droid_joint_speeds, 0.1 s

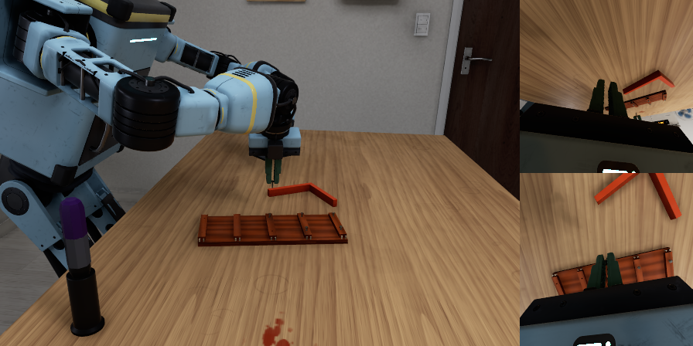R joints 94 38 -78 99 84 -79 -41, 497 -126 95, -4 27 -96, 99 17 0, 6. L joints 80 53 -69 104 -85 68 98, 463 180 77, -7 -53 -84, 83 -50 24, 9. Torso joints 420. Base. Camera 581 -1079 431, -11 94 -32, 99 12 1

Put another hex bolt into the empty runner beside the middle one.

[-0.09, 0.42, 0.06, -0.01, 0.00, -0.01, -0.44, 1.00, 0.20, 0.10, -0.11, -0.16, -0.11, 0.68, -1.23, 0.91, 0.000, 0.000, 0.000, 0.00]
